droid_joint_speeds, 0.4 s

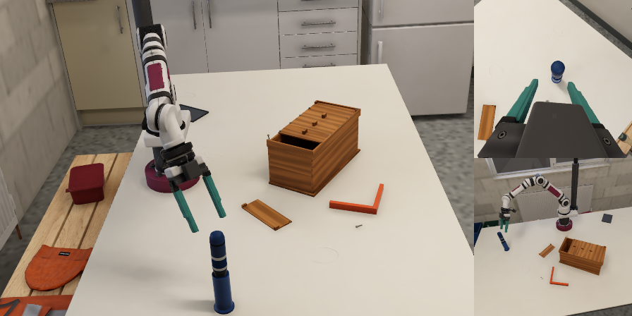R joints 78 35 80 10 50 -52, 183 -536 219, 35 -34 -87, -78 -63 -6, 62. Camera 363 -1603 975, -8 87 -49, 100 5 -8

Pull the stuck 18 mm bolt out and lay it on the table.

[-0.03, 0.22, -0.13, 0.00, -0.16, 0.01, 0.23]
